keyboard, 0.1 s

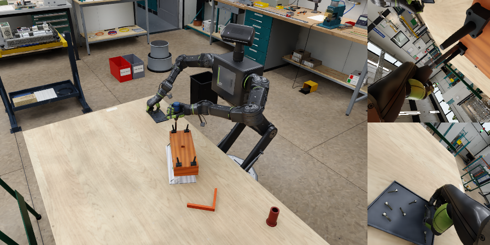R -201 1098 1719, -7 100 -3, -89 -8 -44, 1, tips 17 35 106, 18 59 107, 7 43 74, -10 40 66, -21 39 60. L -76 866 1327, -83 9 -55, 53 -15 -83, 0, tips 16 -43 124, 17 -53 123, 6 -42 79, -10 -38 76, -23 -36 73. Base. Camera 1103, 1 56 83, 100 -2 0

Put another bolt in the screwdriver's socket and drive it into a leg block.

R> x1 L> d5 r2 j3
